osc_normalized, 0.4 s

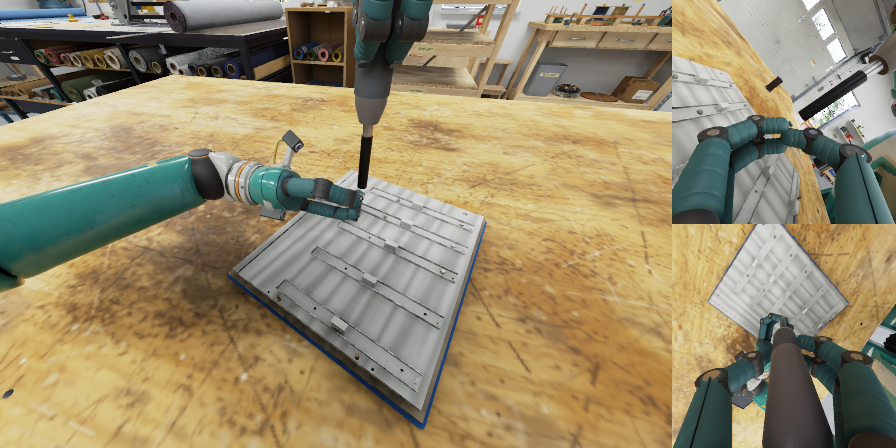R 409 51 256, -5 1 -100, -90 -43 4, 21, tips 0 -19 143, 12 21 146, -12 18 146. L 404 45 95, -4 -100 1, -65 3 76, 0, tips 0 5 128, 12 -4 130, -12 -4 130. Base. Head 15 45. Camera 187 21 277, 68 18 -71, 26 -97 0

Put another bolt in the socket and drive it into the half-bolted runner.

[0.003, -0.006, -0.050, 0.000, 0.000, 0.000, 0.91, 0.000, 0.000, 0.000, 0.000, 0.000, 0.000, 0.000, 0.000, 0.000, 0.000, 0.000, 0.000, 0.000, 0.000, 0.000, 1.00, 0.000, 0.000, 0.000, 0.000, 0.000, 0.000, 0.000, 0.000, 0.000, 0.000, 0.000, 0.000, 0.000, 0.000]
